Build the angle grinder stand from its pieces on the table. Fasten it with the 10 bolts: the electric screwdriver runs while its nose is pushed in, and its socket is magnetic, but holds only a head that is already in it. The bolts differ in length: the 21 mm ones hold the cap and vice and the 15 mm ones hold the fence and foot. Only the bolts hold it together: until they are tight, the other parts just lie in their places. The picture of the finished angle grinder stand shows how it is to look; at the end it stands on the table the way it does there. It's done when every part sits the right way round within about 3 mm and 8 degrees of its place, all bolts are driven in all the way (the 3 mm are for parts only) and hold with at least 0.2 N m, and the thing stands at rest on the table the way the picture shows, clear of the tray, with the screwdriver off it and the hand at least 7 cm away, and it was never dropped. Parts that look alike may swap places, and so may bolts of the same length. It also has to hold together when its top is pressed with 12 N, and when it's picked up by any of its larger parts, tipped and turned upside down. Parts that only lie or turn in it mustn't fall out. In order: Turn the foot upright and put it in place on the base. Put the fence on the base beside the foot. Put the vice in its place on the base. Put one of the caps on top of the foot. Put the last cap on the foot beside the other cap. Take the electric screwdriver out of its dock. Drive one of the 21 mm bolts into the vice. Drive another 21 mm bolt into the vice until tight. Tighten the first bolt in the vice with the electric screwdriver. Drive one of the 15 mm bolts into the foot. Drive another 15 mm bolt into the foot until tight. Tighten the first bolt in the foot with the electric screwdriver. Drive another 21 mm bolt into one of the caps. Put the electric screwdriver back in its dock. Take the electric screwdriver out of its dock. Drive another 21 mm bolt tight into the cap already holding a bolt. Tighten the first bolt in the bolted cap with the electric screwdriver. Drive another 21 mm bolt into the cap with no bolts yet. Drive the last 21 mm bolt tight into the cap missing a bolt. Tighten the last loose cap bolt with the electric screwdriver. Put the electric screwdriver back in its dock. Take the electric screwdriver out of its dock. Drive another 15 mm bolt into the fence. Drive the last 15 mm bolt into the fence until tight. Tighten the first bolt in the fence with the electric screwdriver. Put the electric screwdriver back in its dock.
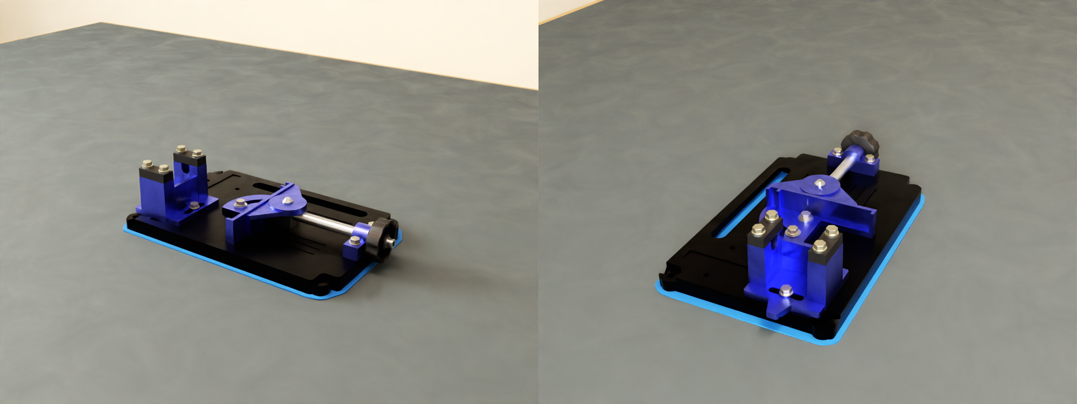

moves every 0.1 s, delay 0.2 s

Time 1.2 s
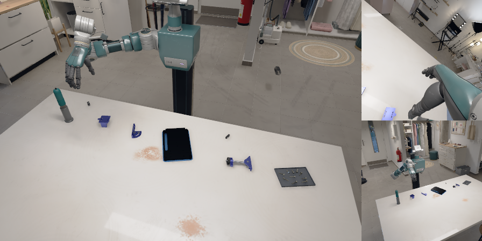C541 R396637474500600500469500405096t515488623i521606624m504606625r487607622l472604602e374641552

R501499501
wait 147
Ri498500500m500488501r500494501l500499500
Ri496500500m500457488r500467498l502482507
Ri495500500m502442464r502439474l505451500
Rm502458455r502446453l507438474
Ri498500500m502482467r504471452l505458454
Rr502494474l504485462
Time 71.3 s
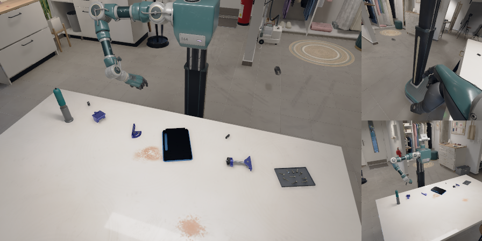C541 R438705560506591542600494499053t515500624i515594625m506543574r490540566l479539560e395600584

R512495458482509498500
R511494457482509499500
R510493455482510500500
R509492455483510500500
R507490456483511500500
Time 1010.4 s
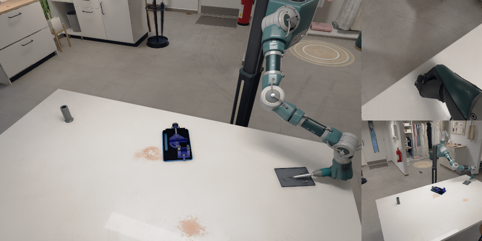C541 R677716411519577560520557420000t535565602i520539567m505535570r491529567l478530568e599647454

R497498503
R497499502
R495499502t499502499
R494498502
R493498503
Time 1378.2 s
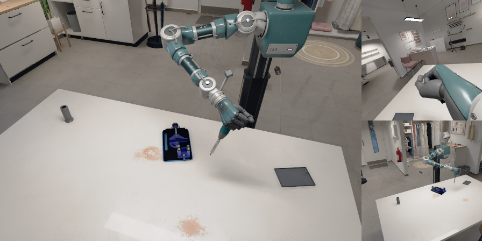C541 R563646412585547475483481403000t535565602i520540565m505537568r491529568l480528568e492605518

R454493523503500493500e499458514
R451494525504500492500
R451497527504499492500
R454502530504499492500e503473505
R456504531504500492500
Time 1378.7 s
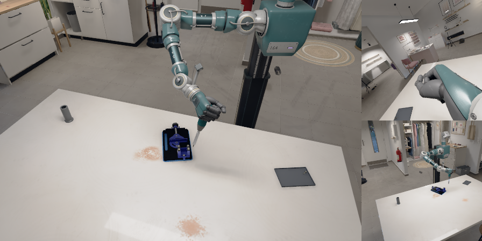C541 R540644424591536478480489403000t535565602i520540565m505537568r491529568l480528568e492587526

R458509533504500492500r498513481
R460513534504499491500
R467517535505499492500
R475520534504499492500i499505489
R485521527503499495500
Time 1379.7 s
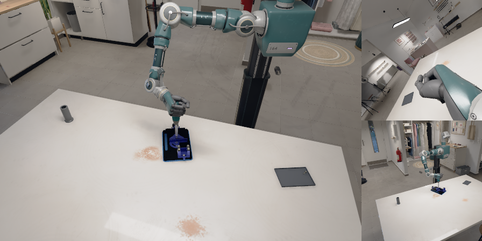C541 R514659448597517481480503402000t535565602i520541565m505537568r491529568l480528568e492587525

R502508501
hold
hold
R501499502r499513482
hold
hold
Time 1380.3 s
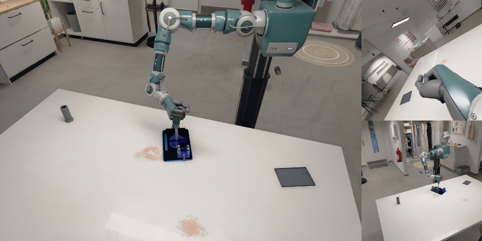C541 R514663448597517481480503402000t535565602i520541565m505537568r491529568l480528568e491591525

hold
hold
Ri500505490r498513482
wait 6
Rr497513482
Rt498501499
hold
hold
hold
Rt499502499
hold
Rt500502499
hold
hold
hold
Ri499505490
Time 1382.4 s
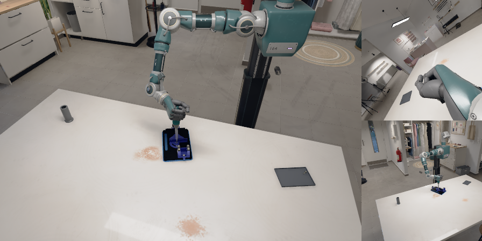C541 R514663448597517481480503402000t535565603i520541565m505537568r491530568l480528568e491591525

Rr498513481
hold
hold
hold
hold
Rt499502500
hold
hold
hold
Rt499502498
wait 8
Rm501506487
hold
hold
hold
Ri500505491
hold
Rt499501499m500505487
hold
hold
hold
hold
R502499501m499505487
R502501500
R502502500
R502502500500500502500
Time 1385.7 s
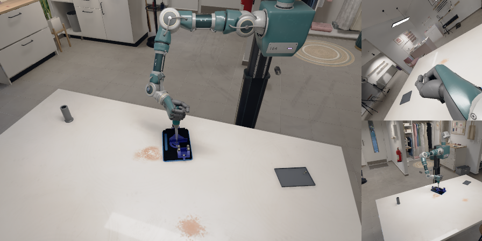C541 R514663448597517481480503402000t534565602i521541565m506537568r491530568l480528568e491591525

R501501501t500501499
R501501501
R501501502
R501499501l497511480
hold
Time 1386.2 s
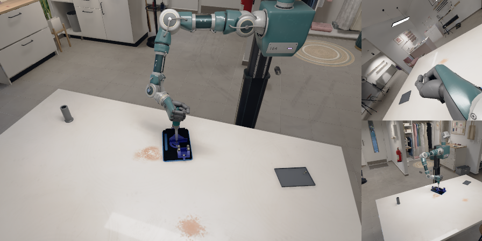C541 R514665448597518481480503402000t535565601i521541565m506537568r491530568l480528568e491592525

hold
Rl498511480
Ri499505490
hold
hold
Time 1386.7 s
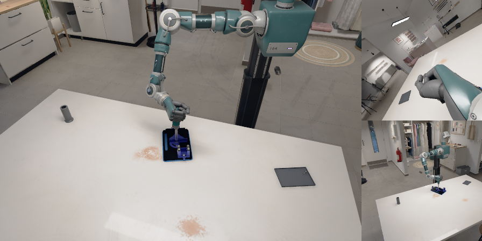C541 R514665448596518481480503402000t535565602i520541565m506537568r491530568l480528568e491592525

Rt499501500
hold
hold
hold
hold
hold
Rl499511479
Rr498513482
hold
Rl498511479
hold
Rt499502499
Rm499506487
hold
Ri500505490
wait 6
Rt500502498
hold
hold
hold
hold
hold
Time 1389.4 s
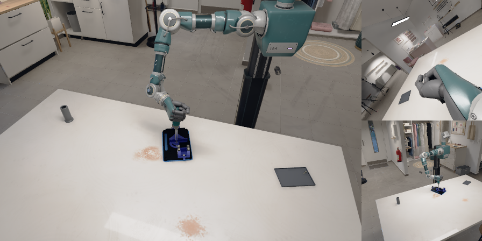C541 R514665448596518481480503402000t535565602i520541565m505537568r491530568l480528568e491592525

Rt499501500
Rm498506487
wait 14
Rt499502499m499506487r498513481
hold
hold
hold
hold
hold
hold
Rl498511480
hold
hold
hold
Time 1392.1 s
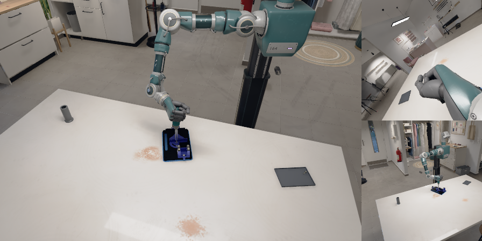C541 R514665448596518481480503402000t535565602i521541565m505537568r491529568l480528568e491592525

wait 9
Rt499501498
hold
hold
hold
hold
Rt500501500l499511479
hold
hold
Rr498513482
hold
Rt499502500
hold
R501498502l498511479
R500497501m500506487
R500496501
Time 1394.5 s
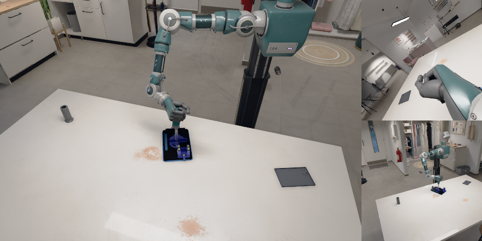C541 R514665448596518481480503402000t535565602i521541565m505537568r491529568l480528568e491592525

R501496500
R502497500i499505490
R502498499
R502498499
R502499499t499502498
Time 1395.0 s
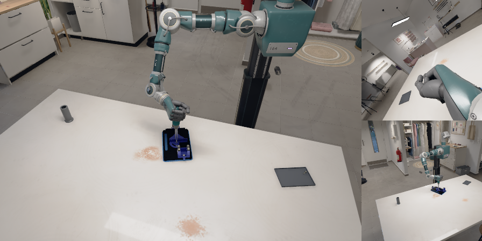C541 R514664447597518481480503402000t535565602i521541565m505537568r491529568l480528568e491592525

Rl498511480
R501500500
R501501501
R501501501
R501501501
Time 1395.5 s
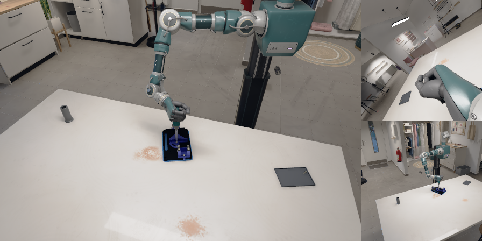C541 R514664447597518481480503402000t535566601i521541565m505537568r491529568l480528568e491593525

R501501501
hold
R501498501
R501498501
hold
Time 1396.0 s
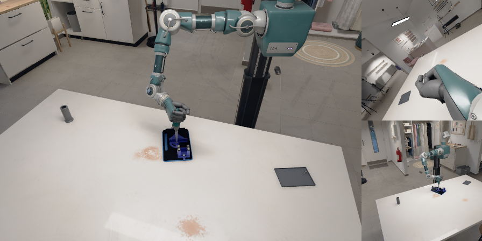C541 R514665447596519481480503402000t535566601i521541565m505537568r491529568l480528568e491593525

hold
hold
hold
hold
Rl499511479
hold
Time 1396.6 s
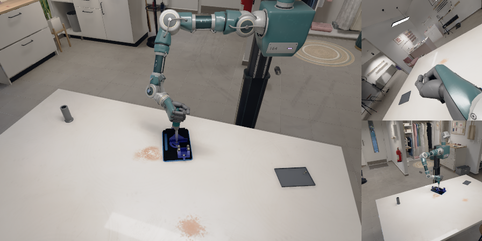C541 R514665447597518481480503402000t535566601i521541565m505537568r491529568l480528568e491593525

Rt500501500
hold
hold
hold
Rt499501499
hold
Rl498511480
hold
Rt499502499
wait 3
R501499501t499502498
hold
R501500500
R502500501
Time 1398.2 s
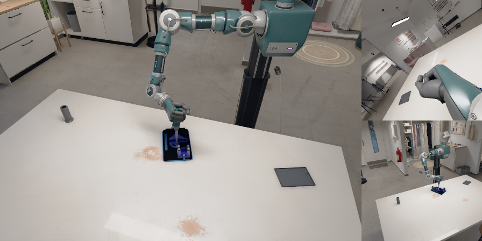C541 R514665447597518481480503402000t534566601i521541565m505537568r491529568l480528568e491593525

R503500502t500501499
R502500503499500500500
R501500503i499505489
R500500503500500500500
R499500502t499501500
R499499500
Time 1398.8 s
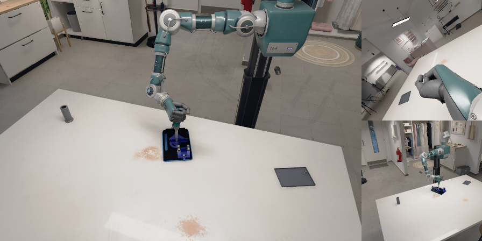C541 R514665447596518481480502402000t535565601i521541565m505537568r491529568l480528568e491593525

R500499498
R502499498
R503499499
R504499501
R504499503
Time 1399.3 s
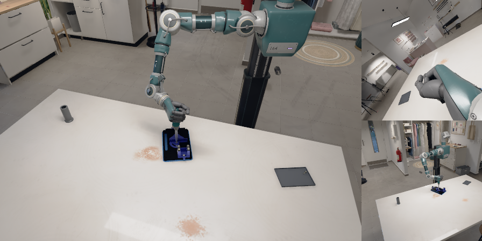C541 R514665446596518481480503402000t535565602i521541565m505537568r491529568l480528568e491593525

R502499504
R500498504
R499498501
R500498499
R501499499t500502499
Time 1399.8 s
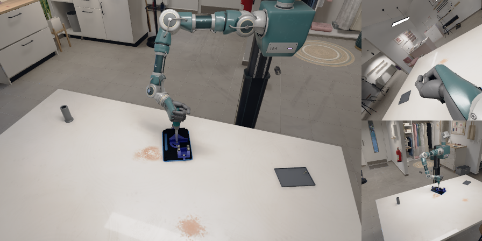C541 R514665447596518481480503402000t535565602i521541565m505537568r491529568l480528568e491593525

hold
hold
hold
hold
Rt499502499
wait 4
R501499501500500502500
hold
R501499501
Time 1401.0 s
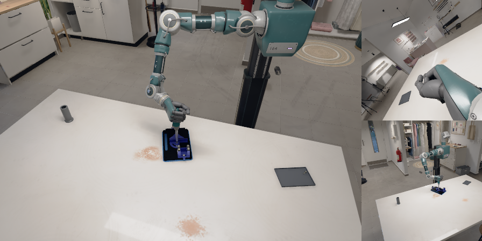C541 R514665447597518481480503402000t535565602i521541565m505537568r491529568l480528568e491593525

R502499502
R502500503
R502501504
R502501503
R501501502
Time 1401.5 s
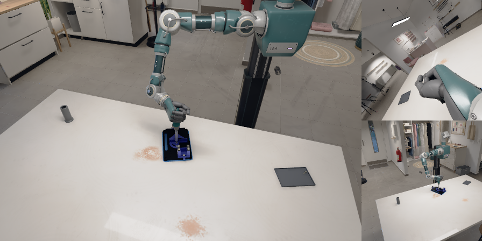C541 R514665447596519481480502402000t535565602i521541565m505537568r491529568l480528568e491593525

R501501501i499505490
R501501501
R501501501
R501501501
R501501501
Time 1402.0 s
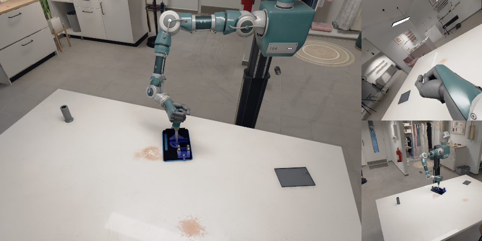C541 R514667448596518481480502402000t535565602i520541565m505537568r491529568l480528568e491594525

R501499501
hold
hold
hold
hold
hold
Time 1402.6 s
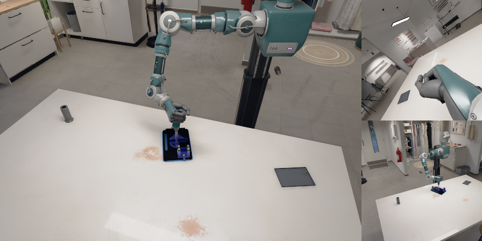C541 R514667448596518481480502402000t535565602i520541565m505537568r491529568l480528568e491594525

hold
hold
hold
Rt499501498
hold
hold
hold
hold
Rt499501500
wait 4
Rt500502500
Rm499506487
R501499502500500500500
hold
R501500501500500500500
R502500500
R503500500l499511479
R503499501t499502498
R503499502
R502499504
R500499504
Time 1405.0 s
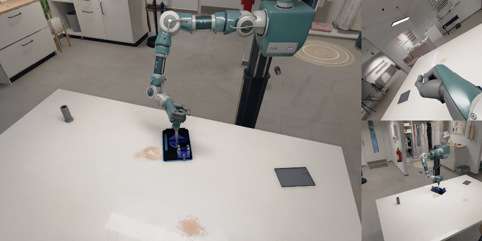C541 R514667448596519481480503402000t535565602i520541565m505537568r491529568l480528568e491594525

R498499502
R498499499
R499499498l498511480
R501499498
R504499498
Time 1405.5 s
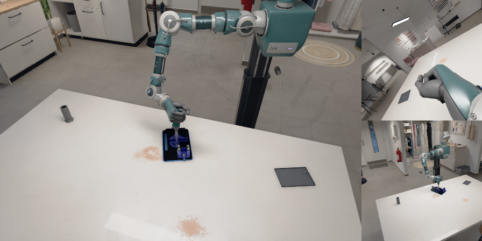C541 R514667448597518481480502402000t535566602i520541565m505537568r491529568l480528568e491595525

R505499500
R504499503m500506487
R501499504
R499499504
hold
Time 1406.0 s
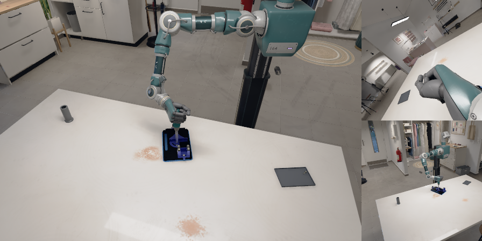C541 R515667448596519481480503402000t535566602i520541565m505537568r491529568l479528568e491594525

R501499500t499501499r499513482
hold
hold
Ri499505489
Rr498513482
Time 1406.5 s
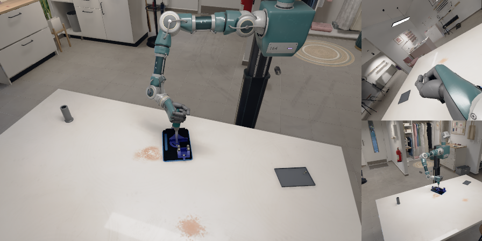C541 R514667448596518481480502402000t534565601i520541565m505537568r492530568l480528568e491594525

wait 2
R501499501
R501500501
R501501501
Rl499511480
R501502501
R501502501499500499500t500501500
R501503501
hold
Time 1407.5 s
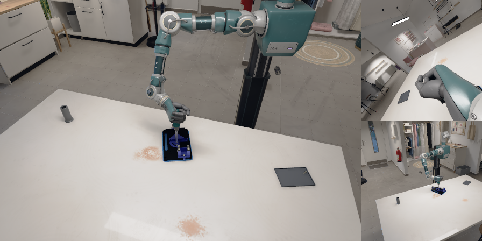C541 R514667448596519481480502402000t534565601i520541565m506537568r491529568l480528568e491595525

R502503501l498511480
Rt499502499
R501503501499500498500
hold
hold
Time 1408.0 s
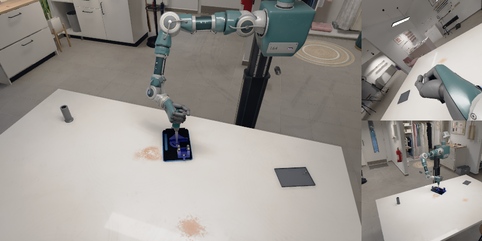C541 R514668448596518481480502402000t535565602i521541565m506537568r491529568l480528568e491595524

Rr497513482
R502503500
hold
Rr498513482
R502502501
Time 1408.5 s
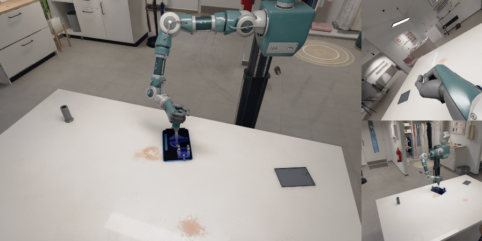C541 R514668448596518481480502402000t535565602i520541565m506537568r491529568l480528568e491596524

hold
Rt499502498
hold
hold
hold
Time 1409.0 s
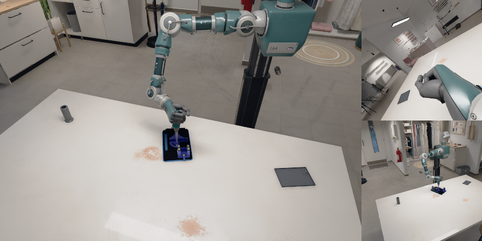C541 R514668448596518481480502402000t535565602i520541565m506537568r491529568l480528568e491596524

hold
hold
hold
hold
Rt500501500
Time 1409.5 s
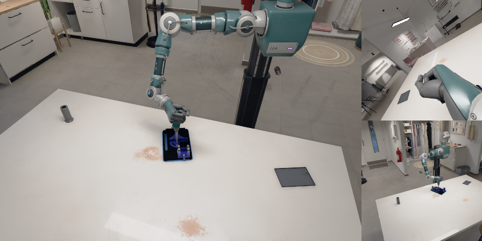C541 R514668448596518481480502402000t534566601i520541565m505537568r491529568l480528568e491596524

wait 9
Rt499502498
hold
hold
hold
hold
Rr499513482
hold
Rt499501500
Rr498513482
hold
hold
hold
hold
hold
hold
hold
hold
Rm499506488
hold
hold
hold
hold
hold
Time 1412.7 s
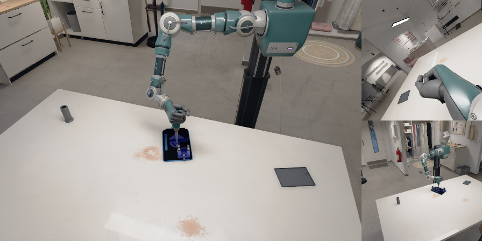C541 R514668448596518481480502402000t535565602i520541565m505537568r491529568l480528568e491596524

hold
hold
Rr497513482
Rt499502499
hold
Rr498513482
hold
Rt500501498
hold
hold
hold
hold
hold
hold
Rt499502500
hold
hold
hold
hold
Rr499513482
Rm500506487
hold
hold
hold
Rt499501499
Rr498513482
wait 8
Rt500502499
hold
hold
hold
Rr497513482
hold
hold
hold
hold
hold
Rr498513482
hold
hold
Rt499501499
hold
hold
Rl499512481
hold
hold
hold
hold
Ri500504489r499513482l498511481
hold
R502498501500500499500
R502493500500500500500
R502487500500500501500
R502478500
R508473499500501503500r498513482l498511480
R519470495501502506500t499502499
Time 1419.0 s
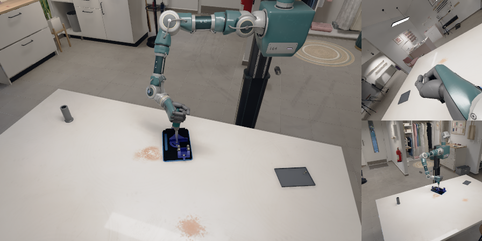C541 R514664448596519481480502402000t535565602i521541565m506537568r492530568l480528568e491591525

R532470491502503508500
R544474487503503510500
R551479486503502510500i499505489
R553485485503500510500r497513482
R553490486503499509500
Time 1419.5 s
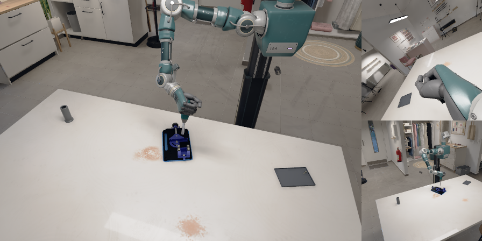C541 R531652442592531477475503403000t534565602i521541565m506537568r491530568l480528568e494575527

R553493487503499509500
R554495488503498509500m499506487
R556497488503497510500
R553498490503497509500
R546498492502497508500
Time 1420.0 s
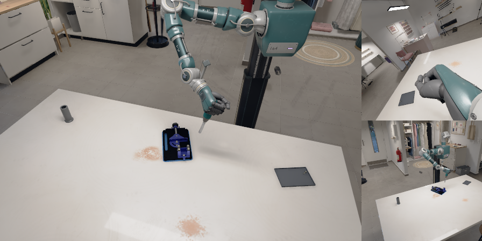C541 R557650435587545482478504403000t534565602i520541565m505537568r491529568l479528568e492581527

R540499495502498507500t500502499
R541500495502497507500
R548502494502496508500r498513482e503544475
R555504493502495509500
R557505492501494509500e513549457
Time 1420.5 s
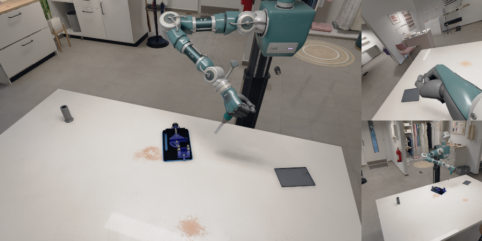C541 R579650431583555489483505402000t535565602i520541565m505537568r491529568l479528568e492601520

R556507494502493509500
R554507494501493509500r499513482
R553509496501493509500
R554511498501492509500
R555512499501491510500l498511479e538528453
